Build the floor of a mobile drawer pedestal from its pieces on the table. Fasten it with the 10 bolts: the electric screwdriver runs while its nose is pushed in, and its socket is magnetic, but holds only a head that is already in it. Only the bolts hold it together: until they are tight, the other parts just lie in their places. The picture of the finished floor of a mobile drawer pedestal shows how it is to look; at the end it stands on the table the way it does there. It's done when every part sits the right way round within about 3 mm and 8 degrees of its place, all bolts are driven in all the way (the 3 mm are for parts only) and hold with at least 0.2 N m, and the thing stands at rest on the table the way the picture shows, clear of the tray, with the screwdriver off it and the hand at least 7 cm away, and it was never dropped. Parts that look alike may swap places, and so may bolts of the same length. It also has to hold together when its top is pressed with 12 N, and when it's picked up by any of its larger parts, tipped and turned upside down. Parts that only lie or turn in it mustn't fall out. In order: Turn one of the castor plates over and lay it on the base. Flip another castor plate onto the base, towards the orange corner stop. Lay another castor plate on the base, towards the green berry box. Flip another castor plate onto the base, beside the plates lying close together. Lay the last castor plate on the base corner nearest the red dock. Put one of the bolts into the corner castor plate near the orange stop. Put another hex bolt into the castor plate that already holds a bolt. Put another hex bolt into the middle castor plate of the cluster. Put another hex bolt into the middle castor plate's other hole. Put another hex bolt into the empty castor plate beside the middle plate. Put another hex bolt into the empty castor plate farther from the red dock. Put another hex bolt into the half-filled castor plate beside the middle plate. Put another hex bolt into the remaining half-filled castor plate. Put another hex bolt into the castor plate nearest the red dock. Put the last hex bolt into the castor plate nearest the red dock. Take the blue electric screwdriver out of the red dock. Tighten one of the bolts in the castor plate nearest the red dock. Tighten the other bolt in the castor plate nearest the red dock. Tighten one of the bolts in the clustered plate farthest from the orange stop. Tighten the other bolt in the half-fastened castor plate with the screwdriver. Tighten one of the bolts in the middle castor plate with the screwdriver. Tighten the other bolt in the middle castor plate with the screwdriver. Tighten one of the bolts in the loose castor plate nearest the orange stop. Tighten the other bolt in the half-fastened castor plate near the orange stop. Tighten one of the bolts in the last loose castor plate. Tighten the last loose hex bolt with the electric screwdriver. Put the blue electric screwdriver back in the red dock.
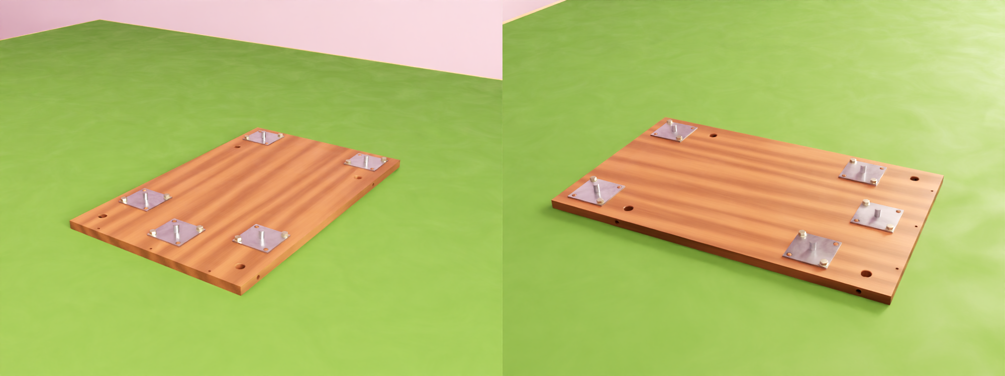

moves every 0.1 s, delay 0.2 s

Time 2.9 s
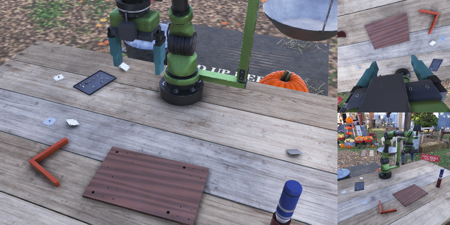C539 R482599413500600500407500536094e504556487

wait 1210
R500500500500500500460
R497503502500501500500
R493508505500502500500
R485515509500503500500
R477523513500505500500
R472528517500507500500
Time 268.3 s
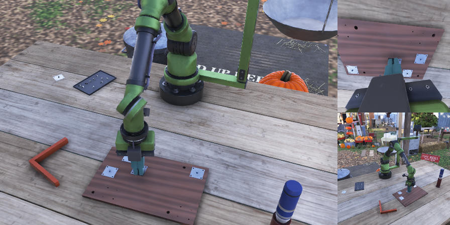C539 R476674398500600500400500503004e492572459

R472503480
R480507486
R490509493
R497508498
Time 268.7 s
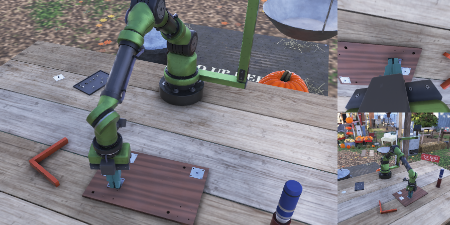C539 R462674388500600500400500503004e486581452

R500504500
hold
R500500500
hold
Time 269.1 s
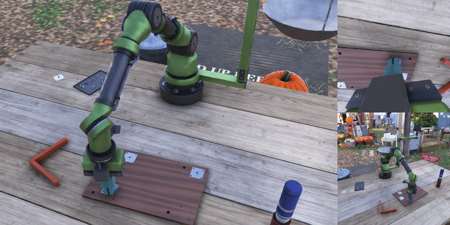C539 R459677386500600499400500503004e484584451

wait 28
R500502500
R500505500500501500500
R499508500
R499508501
R499507501
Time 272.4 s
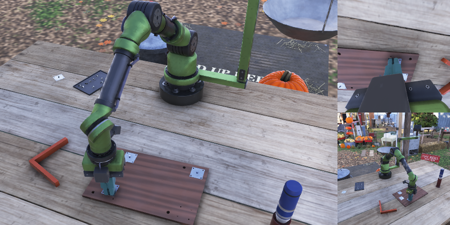C539 R459678386500600499400500504004e484584450

R500505501
R500505500
R499504500
R499503500
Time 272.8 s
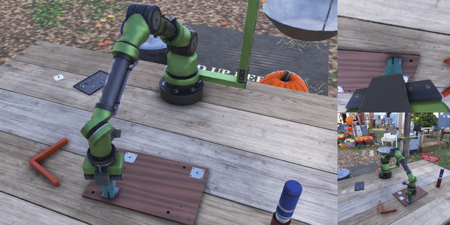C539 R459681386500600499400500504004e484585450

hold
R500501500500500500514
hold
hold
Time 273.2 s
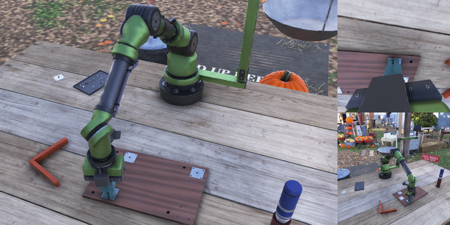C539 R459682386500600499400500504004e483586449

hold
hold
hold
hold
hold
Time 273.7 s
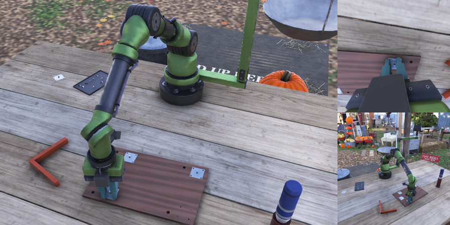C539 R459682386500600499400500504018e483586449

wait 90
R500499500
R500495500
R498490501
R494482510500501500500
R488477521500502500516
R483483534500503500500
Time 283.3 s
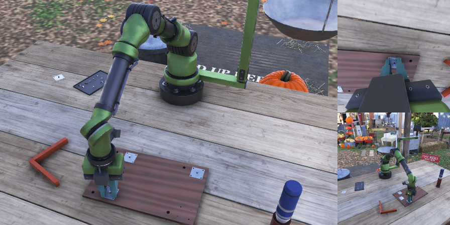C539 R458680386500600499400500504018e483585450

R479493543500503500500
R477498547500503500500
R477499547501503500500
R477499546501503500500
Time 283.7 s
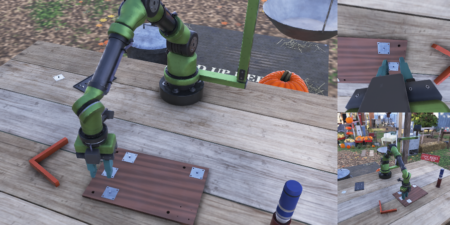C539 R452673400500600499400500508034e482576459

R476500546500503500500
R476501547500503500500
R475500548501503500500
R476499548501503500500
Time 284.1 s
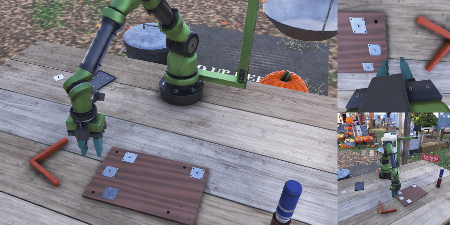C539 R442673419499600499401500512034e480570470

R477498547500503500500
R476498547500503500500
R475499546500503500500
R476501546501504500500
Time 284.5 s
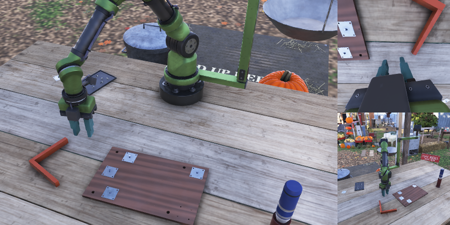C539 R431673440499600499401500517034e477566479

R476502545501504500500
R477501546500503500500
R477500546500503500500
R477499546500503500500
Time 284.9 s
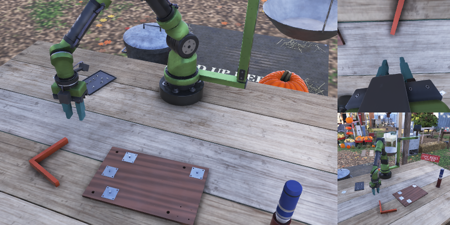C539 R421673459499600500402500522034e474565487

R477499546501503500500
R477500547501503500500
R478502547500503500500e488506508
R478501547500504500500e488508501
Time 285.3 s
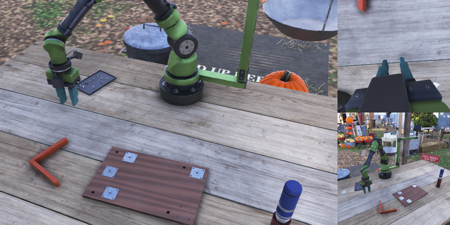C539 R411673479500600500403500526034e470566494

R477500545500503500500e486511498
R477499544500503500500e484513498
R478500545500503501500e483515498
R478499546501503501500e481517499
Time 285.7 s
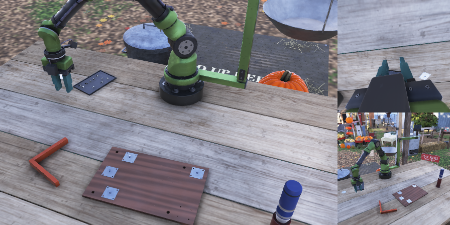C539 R402673499500600499405500531034e464569496

R477498547501503500500e478521501
R477498546500503500500e476524503
R478500543500503500500e476526505
R483507532500503501500e480525503
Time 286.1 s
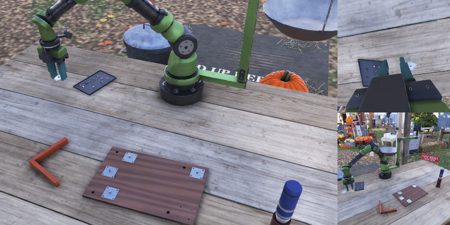C539 R392673518500600500406500535034e456577496

R490515520e484522500
R496517509
R498513503e494510497
R500507500
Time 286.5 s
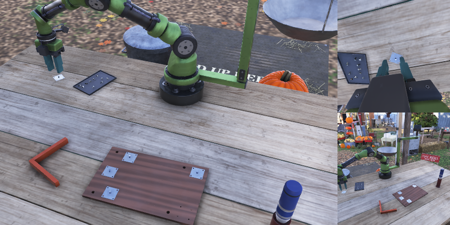C539 R385675532500600499408500538034e447587497

R500502500
hold
hold
hold
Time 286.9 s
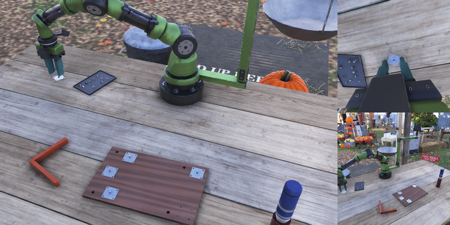C539 R384679533499600500408500538034e445590496

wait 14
R500503500
R500506500
R500510500
R500512501
R500511500
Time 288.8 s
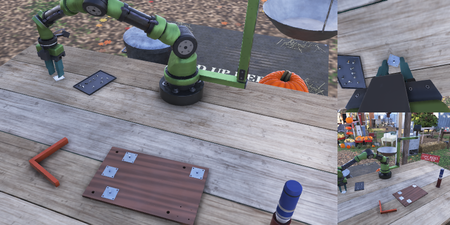C539 R384681533499600500408499538034e445590496

R500507499
R500504499
hold
hold
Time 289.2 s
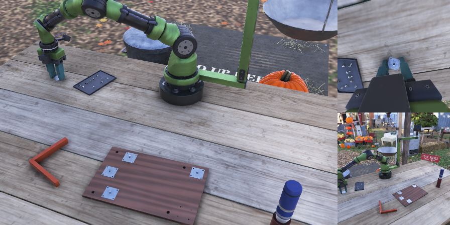C539 R384684533499600500408499538034e444592496

R500501500500500500466
hold
hold
hold
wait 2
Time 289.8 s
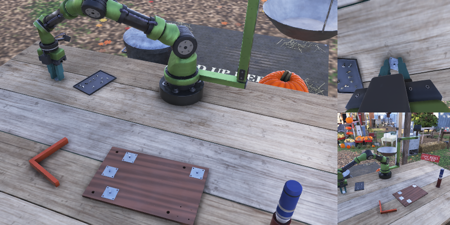C539 R384685533499600500408500539017e444592496

hold
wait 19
R499496499
R499489499
R499477498
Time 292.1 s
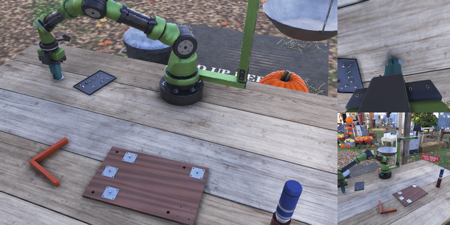C539 R384684533500600500408500538004e444592496

R501467496
R510470486500503499500
R521481474500505499500e521478477
R529492464500506500500
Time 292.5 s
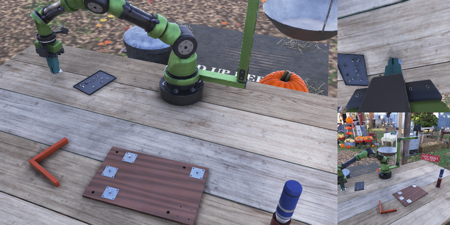C539 R385674532499600500408499539004e446588496

R532498460500507500500
R531500459500507499500
R529499459500507499500
R529500459500507499500e528488476
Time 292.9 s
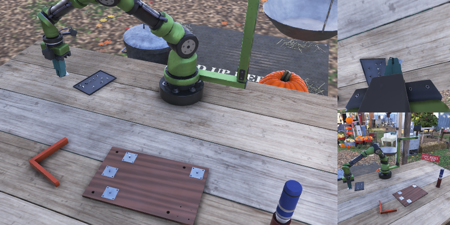C539 R397671516499600500412499547004e457578486

R530501459500506500500
R531501461500506500500
R531500462500507499500
R531499462500507499500e531491485
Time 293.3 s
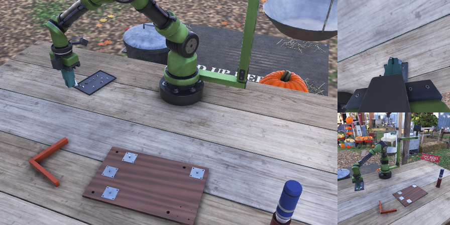C539 R409671499499600500417499555004e469572476

R531499461500506500500
R530500460499506500500
R529500460499507499500
R529500459500507499500e529498487
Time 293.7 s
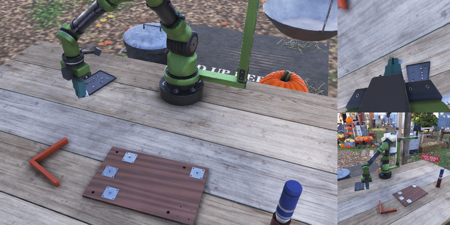C539 R423671483499600500423499563004e483568470

R529500459500507499500
R529499459500507500500
R530498460500507500500
R530500461500506500500e529502491
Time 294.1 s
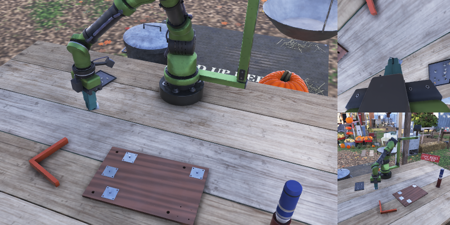C539 R435671465500600500430500571004e496567465

R530502462500506499500
R530502461499507499500
R530500461499507500500
R531499461500506500500e529508492
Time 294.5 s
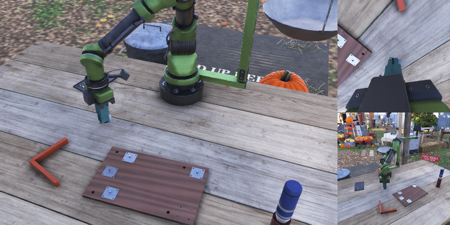C539 R448671448500600500437500578004e508567462

R532499461500506500500
R531500461500507500500
R530500462500507500500
R530500461499507499500
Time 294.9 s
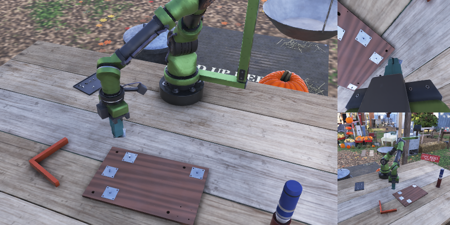C539 R461670432499600500445499583004e520570458

R531500461499506499500e521514491
R531501461500506500500
R530501460500507500500
R530500460499507500500
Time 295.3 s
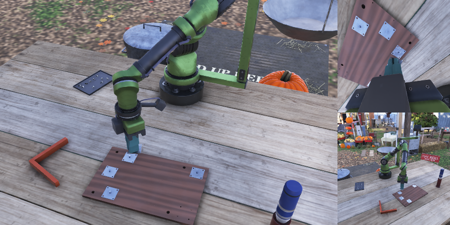C539 R474671415500600500453500589004e530576455

R529498461499506500500
R530499462500506500500
R531502462500507500500e512522489
R531502461499507500500
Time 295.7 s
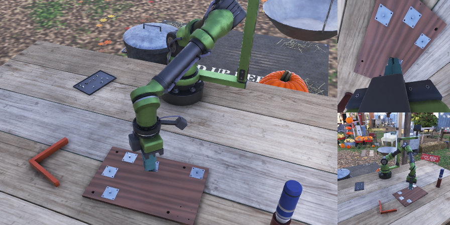C539 R487670398499600500462500593004e537583451

R530500460499507500500
R529499462499506499500
R525500465500506499500
R517507475500504500500
